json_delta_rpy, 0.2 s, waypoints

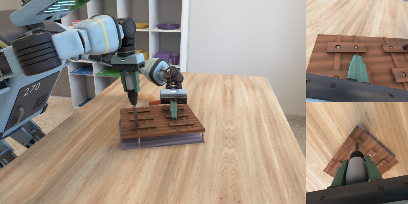R 535 -52 976, 12 -2 -99, -96 25 -12, 37. L 674 47 835, 17 -82 -55, -98 -18 -3, 0. Base. Camera 837 -894 1286, -24 90 -38, 97 25 -1

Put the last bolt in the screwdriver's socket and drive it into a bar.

{"right": {"position": {"x": 6.0, "y": -1.2, "z": 1.5}, "rotation": {"roll": 0.3, "pitch": 1.2, "yaw": -0.3}, "grip": 0.24}, "left": {"position": {"x": -2.2, "y": 1.2, "z": -31.4}, "rotation": {"roll": 3.1, "pitch": 1.9, "yaw": -0.2}}, "base": {"forward": -0.1, "left": 0.0, "turn_left": 0.0}}
